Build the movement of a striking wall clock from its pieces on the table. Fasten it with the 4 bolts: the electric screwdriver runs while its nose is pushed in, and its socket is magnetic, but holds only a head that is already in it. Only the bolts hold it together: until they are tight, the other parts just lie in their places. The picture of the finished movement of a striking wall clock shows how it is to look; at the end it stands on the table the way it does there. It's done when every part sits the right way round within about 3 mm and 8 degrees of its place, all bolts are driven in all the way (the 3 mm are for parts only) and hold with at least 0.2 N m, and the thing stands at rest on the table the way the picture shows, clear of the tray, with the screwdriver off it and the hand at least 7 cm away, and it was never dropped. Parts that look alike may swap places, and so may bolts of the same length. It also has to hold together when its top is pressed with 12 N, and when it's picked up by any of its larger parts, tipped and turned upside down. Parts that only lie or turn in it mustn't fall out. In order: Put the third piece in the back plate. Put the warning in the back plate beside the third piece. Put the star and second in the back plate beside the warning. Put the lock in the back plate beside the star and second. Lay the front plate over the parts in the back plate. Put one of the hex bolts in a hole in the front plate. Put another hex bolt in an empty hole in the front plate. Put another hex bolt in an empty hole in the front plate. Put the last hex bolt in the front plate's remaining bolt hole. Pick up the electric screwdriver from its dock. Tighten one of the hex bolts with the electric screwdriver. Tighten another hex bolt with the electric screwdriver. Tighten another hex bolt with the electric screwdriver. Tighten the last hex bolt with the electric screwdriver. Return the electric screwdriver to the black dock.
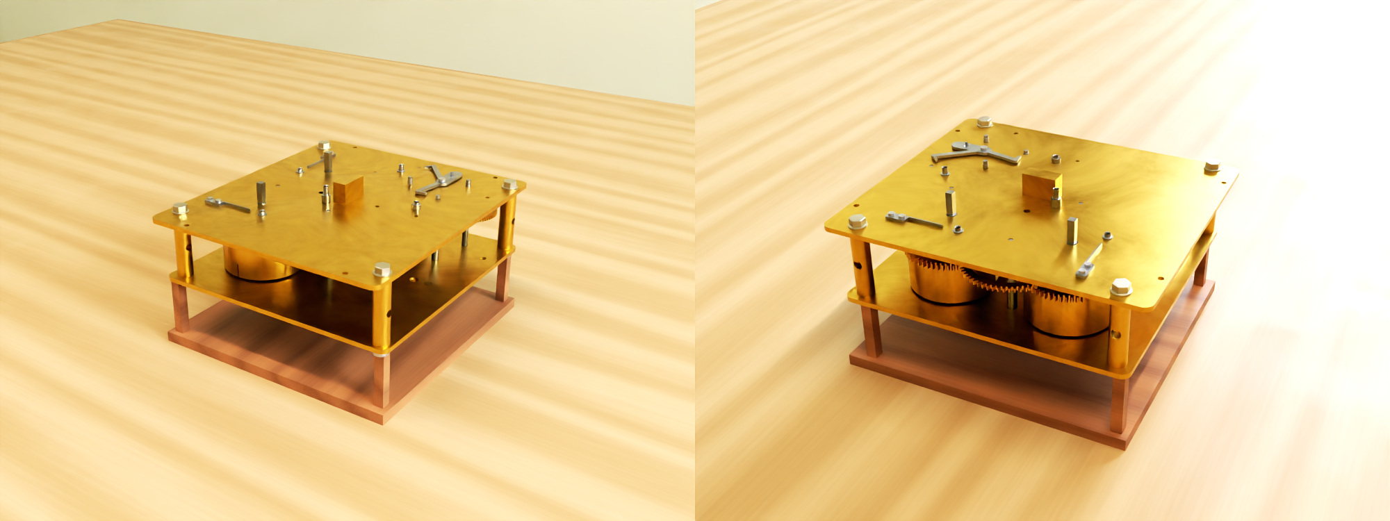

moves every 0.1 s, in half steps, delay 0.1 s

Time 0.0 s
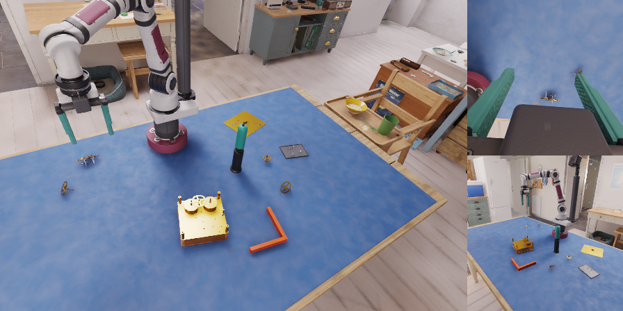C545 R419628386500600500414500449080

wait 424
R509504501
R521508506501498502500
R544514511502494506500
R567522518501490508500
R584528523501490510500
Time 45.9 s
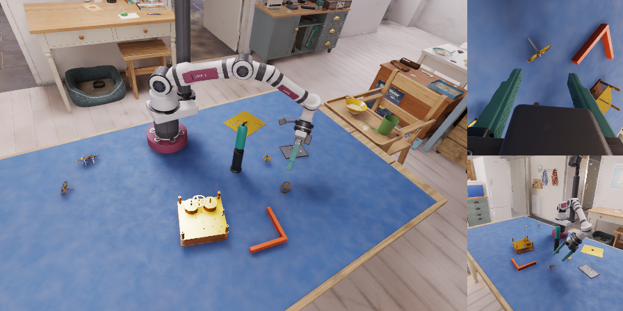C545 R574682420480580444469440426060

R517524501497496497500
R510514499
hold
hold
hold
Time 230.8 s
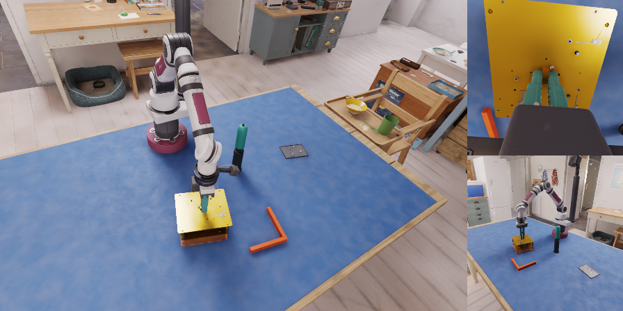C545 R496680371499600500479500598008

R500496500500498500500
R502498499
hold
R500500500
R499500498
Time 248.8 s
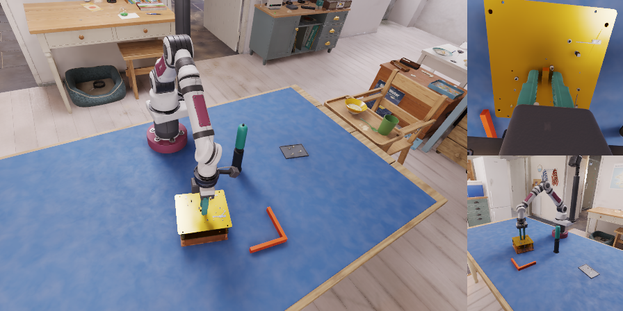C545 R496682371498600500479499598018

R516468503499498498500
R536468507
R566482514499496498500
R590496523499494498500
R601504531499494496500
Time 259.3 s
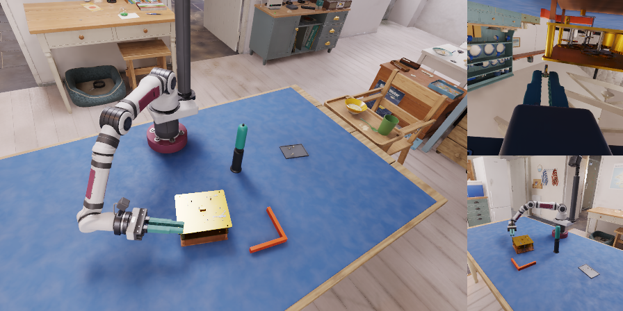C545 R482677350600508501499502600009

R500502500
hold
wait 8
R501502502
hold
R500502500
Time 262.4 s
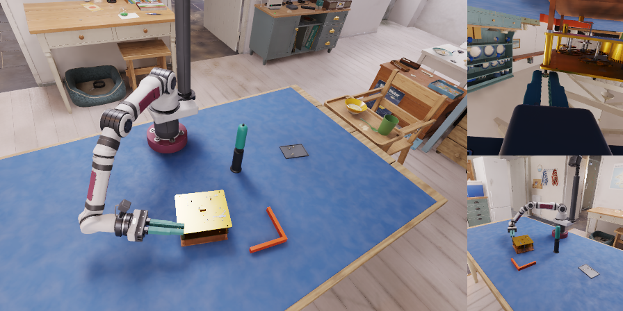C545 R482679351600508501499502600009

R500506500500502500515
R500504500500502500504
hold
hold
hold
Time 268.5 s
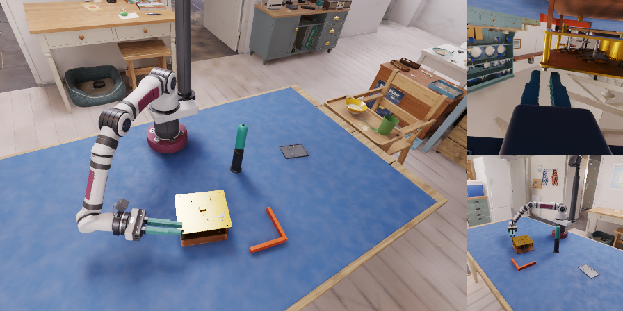C545 R481678351600509501499501600013

R568458534514472516500
R584462543516466522500
R587464551517466524500
R586466555517468526500
R586470560516468528500
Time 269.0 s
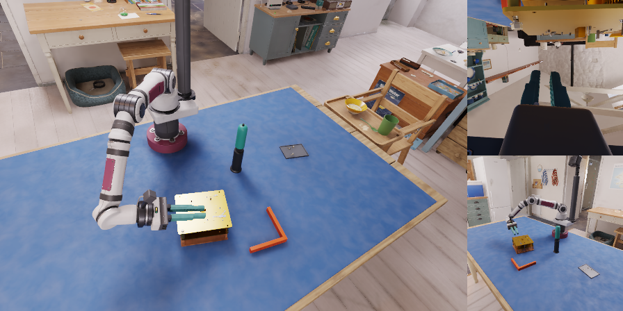C545 R499667361593523527476486596013

R582476563512466530500
R579478566509466533500
R576482569506468536500
R575486572504470537500
R573492573500472538500
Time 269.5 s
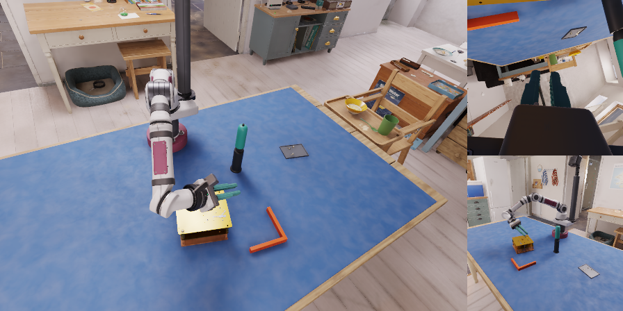C545 R522660378570545556456465582013

R570496576496472539500
R568502576492474539500
R567508573487476536500
R565512573482476535500
R563518574479478532500
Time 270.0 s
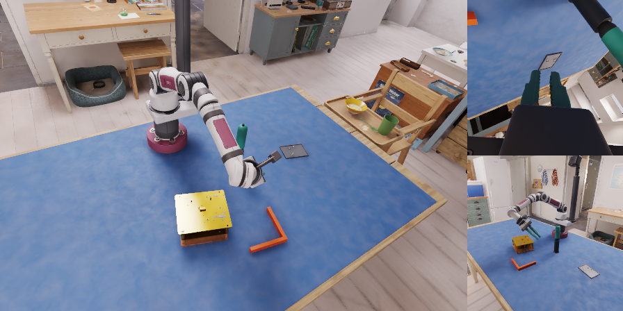C545 R542660398532567567452451573013

R563524574476482529500
R563528574473484526500
R562532572469484521500
R562534572469486515500
R560536571470490510500
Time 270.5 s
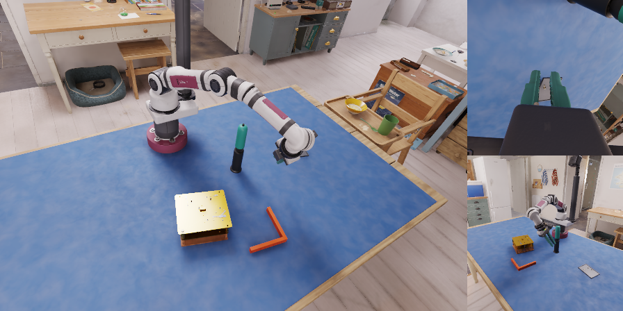C545 R559667419499586551452455575013

R558540571469490508500
R556542574470490504500
R557544576470492499500
R555542576471494495500
R553544577474494492500
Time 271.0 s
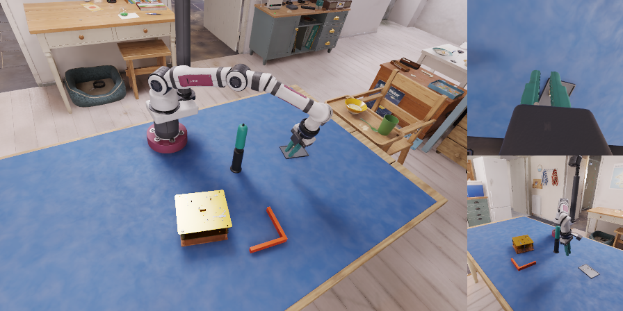C545 R575678439487597523447474581013

R551546576475494489500
R547546577479494488500
R539546565484496489500
R525548542490498491500
R513542521496500493500
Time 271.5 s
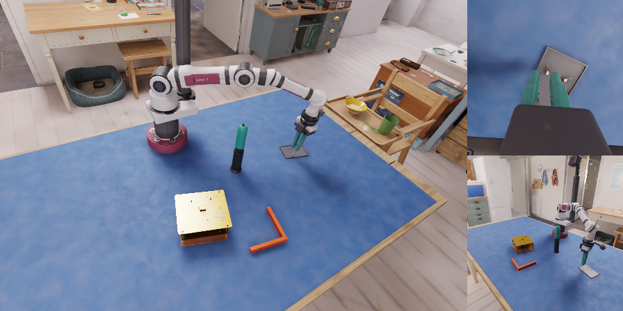C545 R588690460494600500442496581013

R504530507499500496500
R500518500
hold
hold
hold
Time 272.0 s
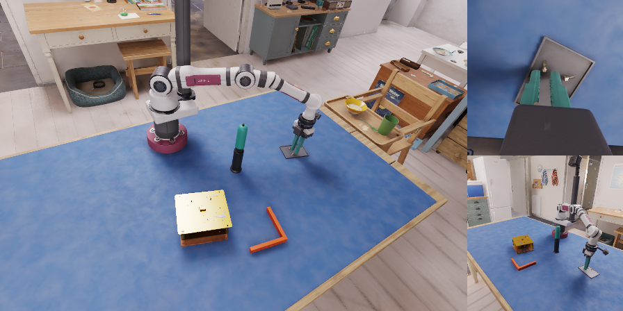C545 R590697463497600498441500581013

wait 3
R500502500
R502506499
R501512497500498500500
R499514498
R500514500
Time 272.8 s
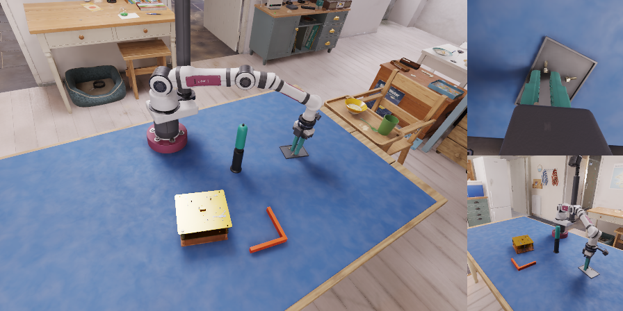C545 R590699463497600498441500580013

R500510500
R500506500
hold
R500502500500498500488
hold
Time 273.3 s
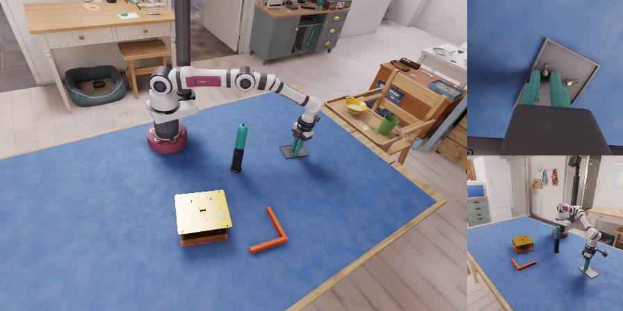C545 R590701463497600498440500580012

hold
R498504501
hold
R498500501
R498494501
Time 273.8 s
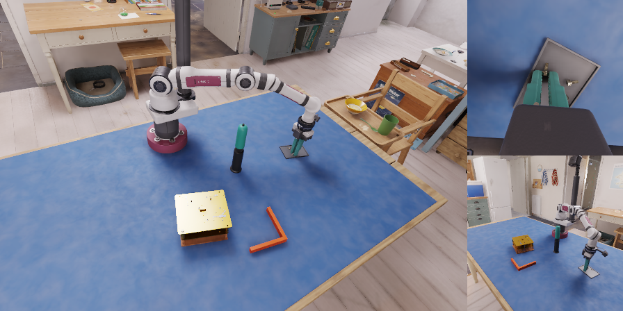C545 R590700463497600497440500580009

R500482500
R500472500
R500476500
R500484500
R500492500
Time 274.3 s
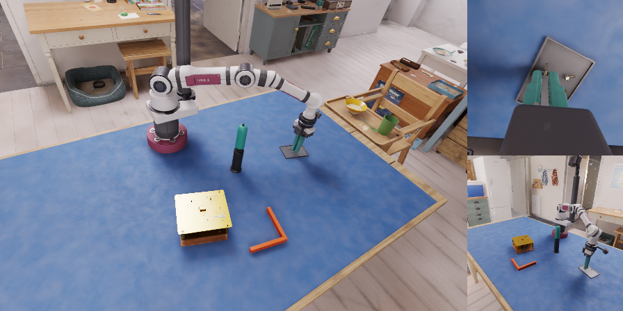C545 R590695463497600498440500580009

R500496500
hold
hold
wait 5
R496498495
R492496484503500501500
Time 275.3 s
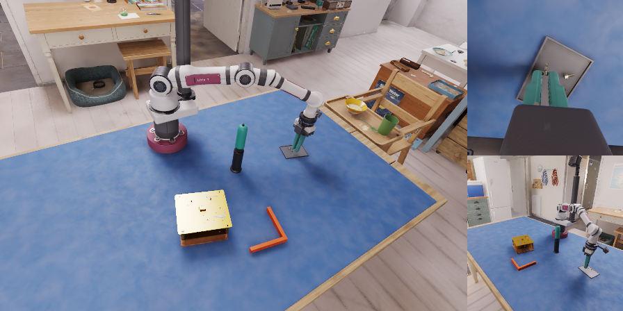C545 R590695462497600498440500580009

R483492468506502506500
R468488448510502509500
R457484430514500510500
R448480420516500511500
R443478420519502513500
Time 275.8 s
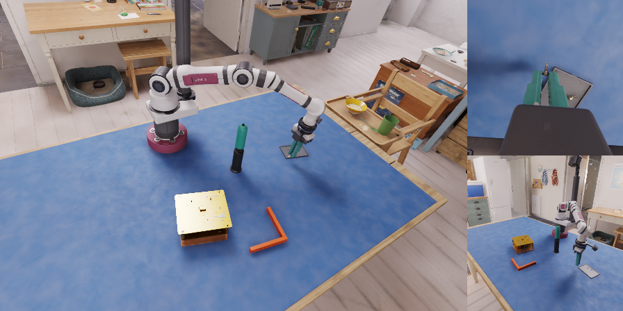C545 R582691449491599507441489580009

R440476421520502510500
R435476427522502508500
R432476430523504505500
R431476433524504502500
R428476436525504500500
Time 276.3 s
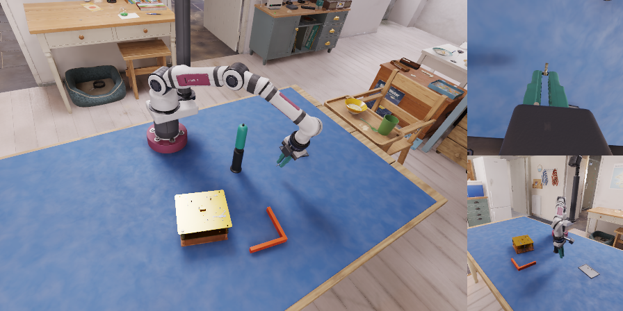C545 R564685428487595528444470577009

R425476439527504497500
R422476444528506495500
R421476446528508490500
R420476451527508487500
R419476453528510482500
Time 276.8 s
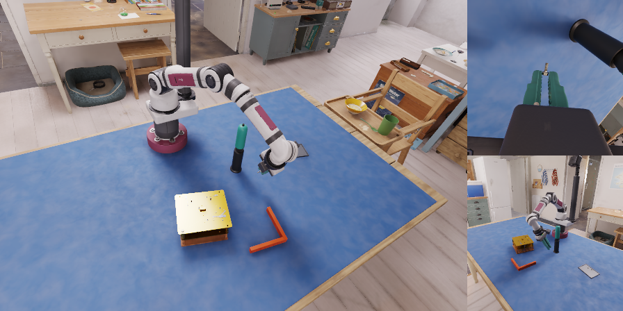C545 R543678413497586552446455571009

R420476457527512478500
R416478458525514473500
R416478458521516468500
R417478460520518464500
R416480463514522461500
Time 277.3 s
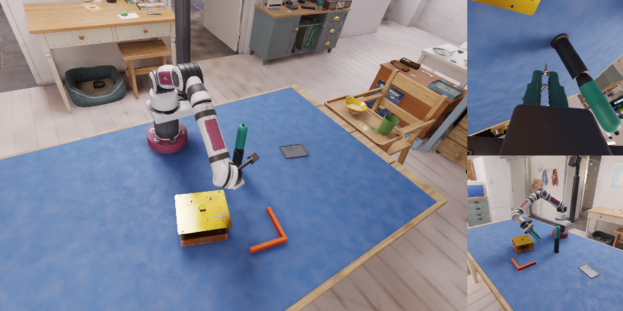C545 R521672401527569567443456569009

R416484463509526457500
R416486463504528454500
R416488463500530456500
R418494462494532456500
R419498466488534458500
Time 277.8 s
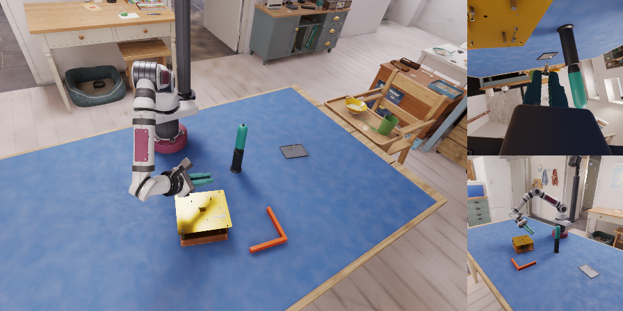C545 R495668390573544553451480585009

R420502468483538461500
R425508470481536468500
R437518475483530474500
R454530484485522482500
R477540493493512492500
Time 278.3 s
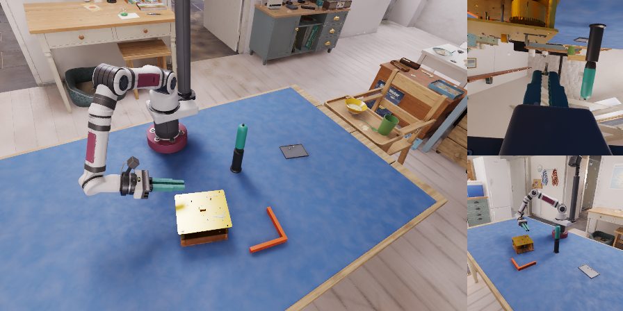C545 R477671383594526523475504597009

R495538497
R499526498
R500514500
hold
hold
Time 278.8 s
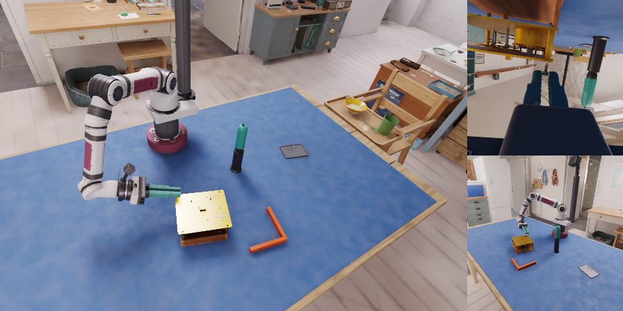C545 R476678383595525520478506597009

hold
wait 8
R499502498
R499504498
hold
R498502501
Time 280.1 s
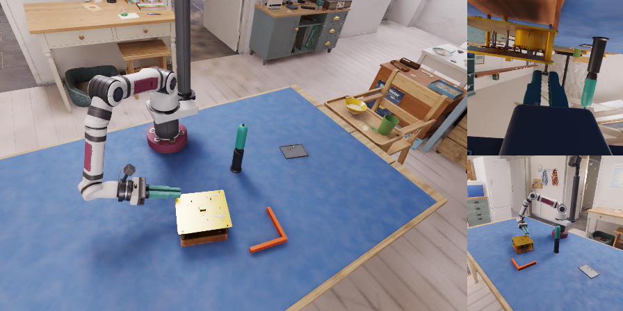C545 R476678383595525520478506597009

hold
R500502500
hold
hold
hold
hold
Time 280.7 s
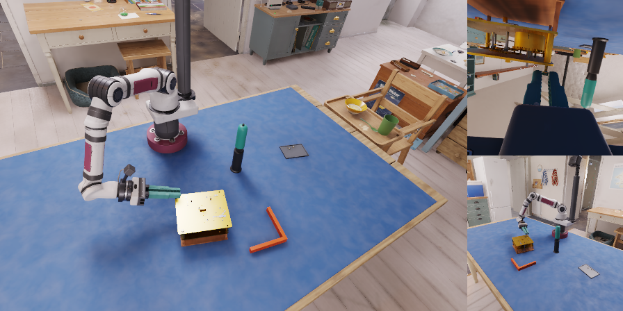C545 R475679383595525520478506597009

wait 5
R500502500
R500504500
R500504500
R500504500
R500506500500500500514
R500504500500500500504
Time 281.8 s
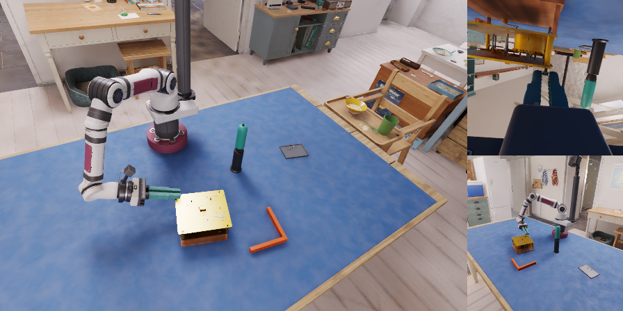C545 R475680383595525520478506597009

hold
hold
hold
hold
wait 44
R497498499
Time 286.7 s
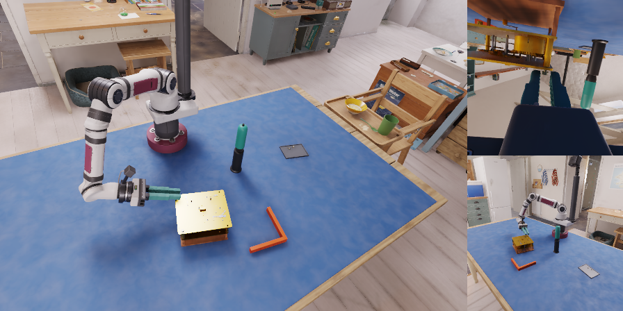C545 R475680383595525520478506597013

R491492497
R491484497499498503500
R501472502499490504500
R522466509496478508500
R556474521494464515500
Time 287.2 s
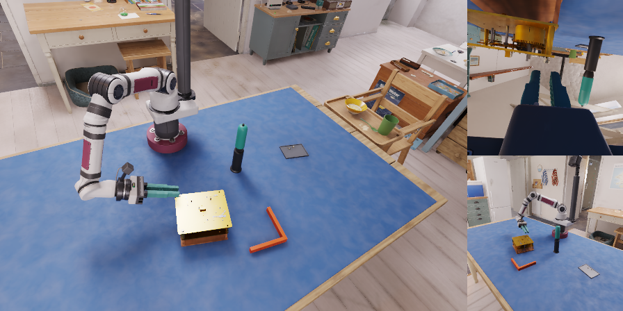C545 R475675383593528525473506596013

R582484529492452520500
R589488533488446521500
R587492534486446522500
R584498537484448520500
R585502539481450519500
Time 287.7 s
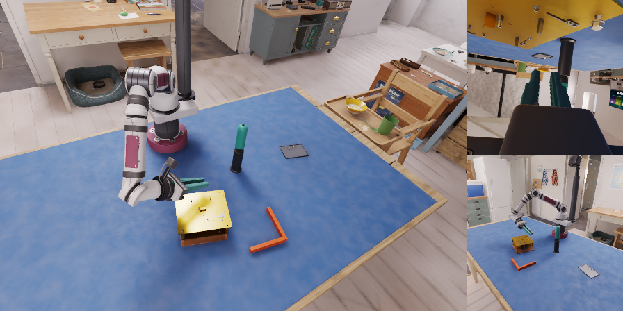C545 R500671392561551561427505569013

R587506540479450518500
R587508540478450516500
R586512543477452512500
R587514545474452511500
R586516547473454509500
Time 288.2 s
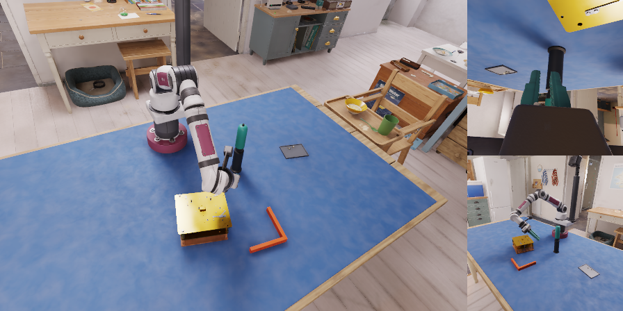C545 R521674402524569568405502531013

R586518549474458505500
R585520552473460503500
R584520554473460501500
R582520555474462498500
R581520559475464496500
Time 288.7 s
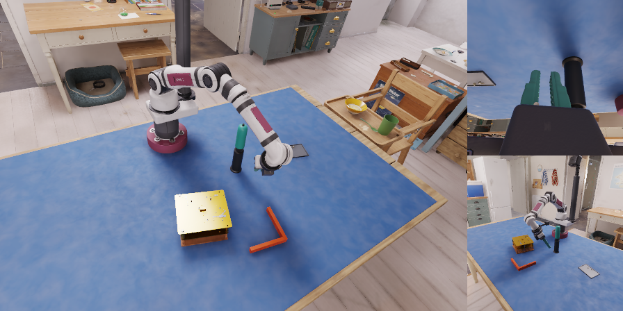C545 R547679417492587549401499486013

R579522564477466493500
R574522570478468492500
R571520573480470490500
R570522576480470490500
R566522577482470489500
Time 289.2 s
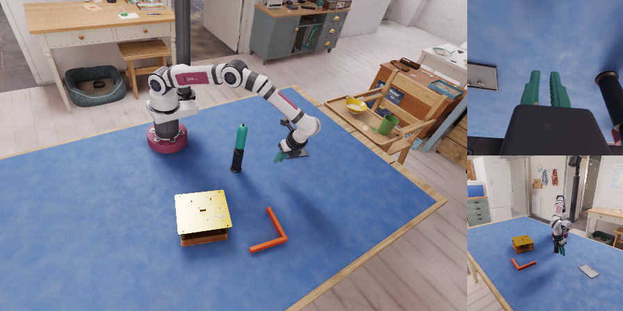C545 R565684434486595529409498459013

R562522583483472487500
R560520585484472484500
R557520586485474486500
R549522589487476485500
R540526581489478487500
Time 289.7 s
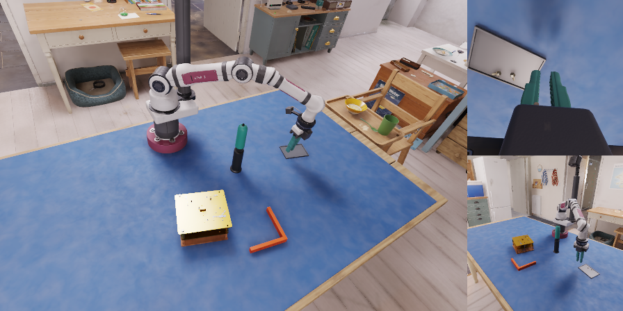C545 R583690460492599507424499435013

R529532560494484489500
R516534535497490492500
R505530515
R500522506
hold
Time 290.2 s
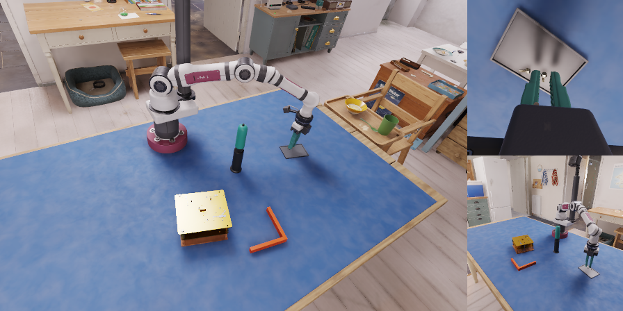C545 R587697469496600503430500429013

hold
hold
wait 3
R500502500
R502504499
R502508499
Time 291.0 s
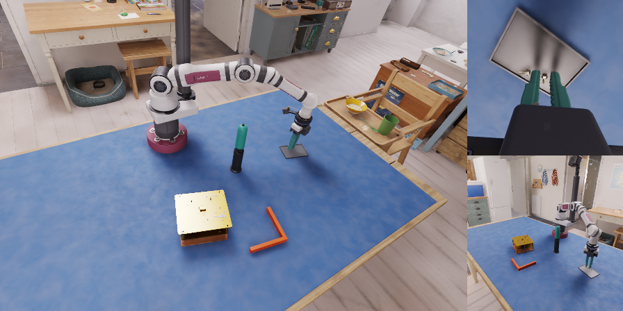C545 R587698469497600504430500429013

R500512500
R500514500497502499500
R500512500
R498508501
hold
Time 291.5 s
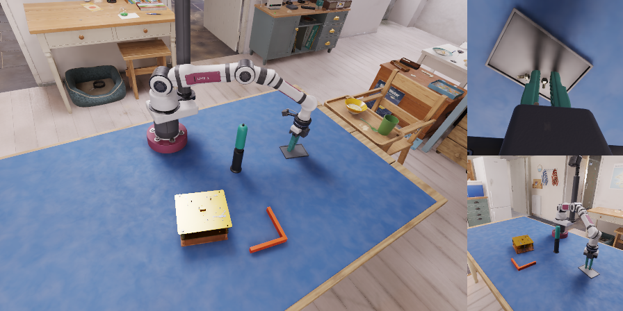C545 R587701469497600502429500429013

hold
R500500500500500500488
hold
hold
hold
hold
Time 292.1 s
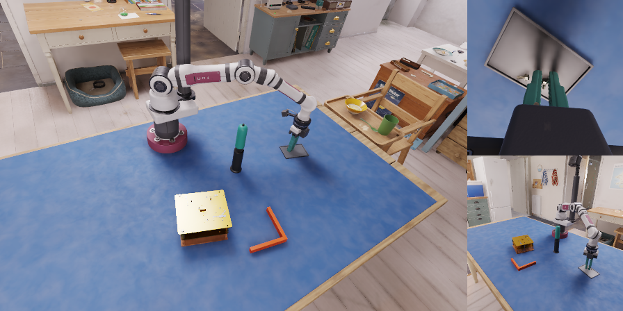C545 R587701469497600502429500429009

R500496500
R501490502
R501482502
R500474500
R500476500
R500482500
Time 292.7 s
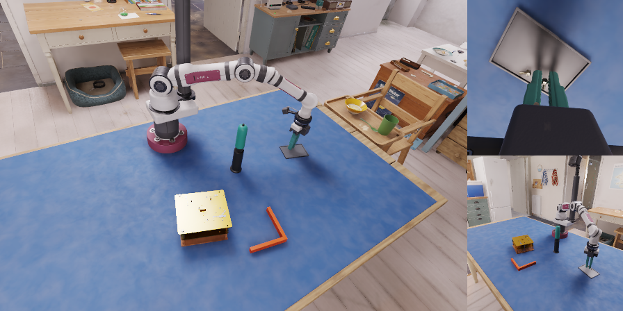C545 R587697469497600502429500429009

R500490500
hold
hold
R500500500
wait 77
R500496500500500500514
R500490500500500500504
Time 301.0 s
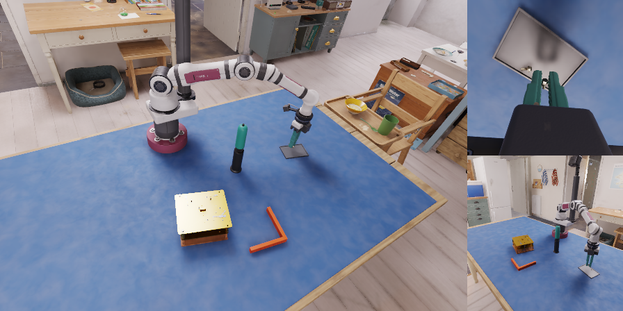C545 R587695469497600502429500429011

R500486500
R500484500
R500486500
hold
R500498500
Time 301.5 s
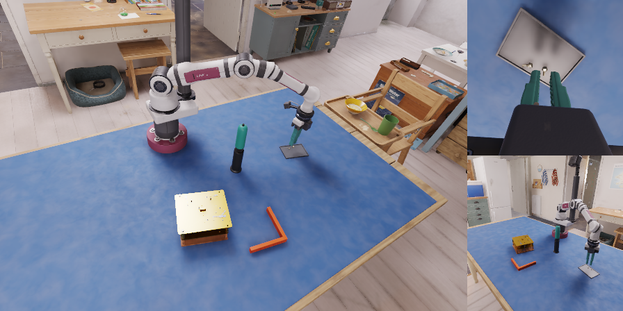C545 R587691469497600502429500429013

hold
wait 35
R500500500500498500500
R500500500502490499500
R503500501501480497500
R503500501501466496500
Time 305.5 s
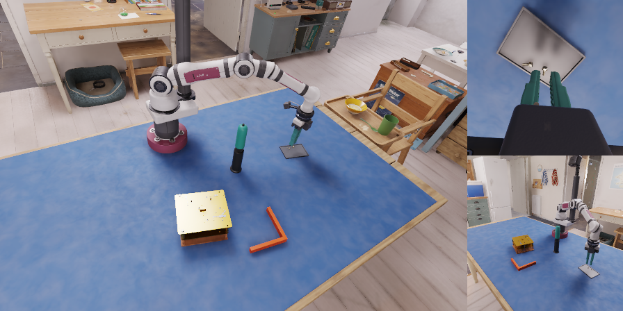C545 R587691469497600503433501426013

R503500501501454496500
R503500501501448496500
R503500501500446494500
R503500501500446494500
R505500503500444494500
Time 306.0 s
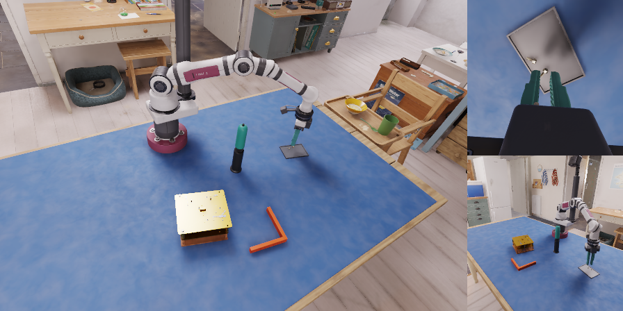C545 R588691469501600503473503404013

R505500503500444494500
R503500501503446495500
R503500501503444495500
R503500503500444494500
R503500503500446494500
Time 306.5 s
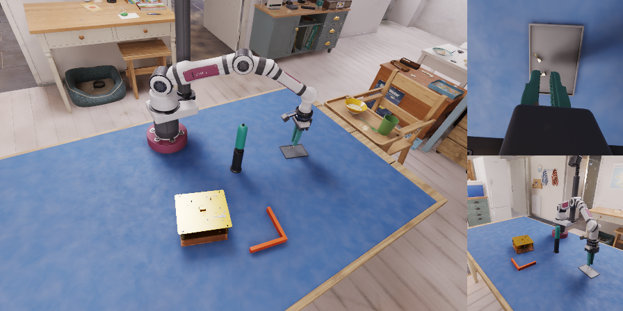C545 R589691470505600506532504405013

R503500503500444494500
R503500503500444494500
R503500501502446493500
R503500501503448495500
R501506504501452496500
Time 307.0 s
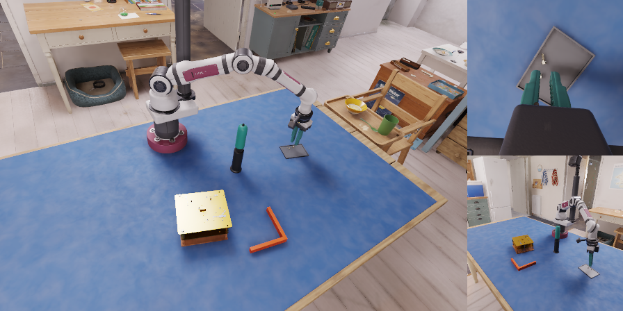C545 R590691471507599510572501431013

R501518504499466496500
R502528506499482498500
R502526506
R503518503
R503510501
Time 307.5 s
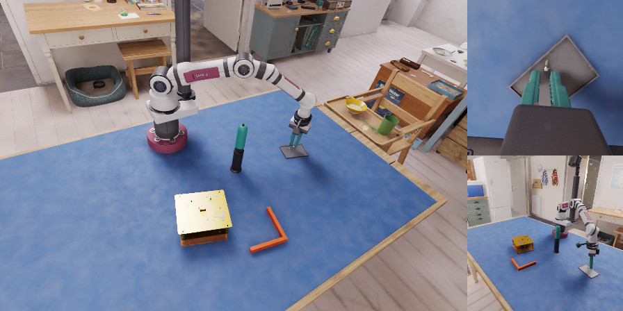C545 R590697472507599511585500448013

hold
hold
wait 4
R500502500
R500508500
R500514500
